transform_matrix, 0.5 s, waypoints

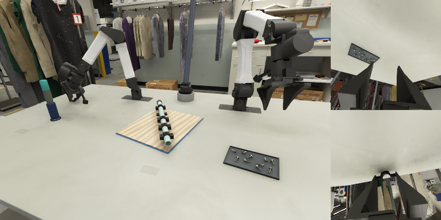R 219 -654 18, -14 -74 -66, 98 -18 0, 49. L 313 402 126, 40 13 -91, -31 95 0, 61. Camera 971 268 381, -84 -35 -41, -37 93 -4
right matrix: 0.120 0.983 -0.137 0.219 0.651 -0.183 -0.737 -0.654 -0.749 -0.001 -0.662 0.018; gripper: 0.049
left matrix: -0.864 -0.308 0.399 0.313 -0.281 0.951 0.125 0.402 -0.418 -0.004 -0.908 0.126; gripper: 0.061

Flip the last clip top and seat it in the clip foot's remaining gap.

right matrix: 0.117 0.984 -0.136 0.218 0.652 -0.180 -0.737 -0.653 -0.749 -0.002 -0.662 0.028; gripper: 0.045
left matrix: -0.864 -0.308 0.397 0.314 -0.282 0.951 0.125 0.402 -0.416 -0.004 -0.909 0.126
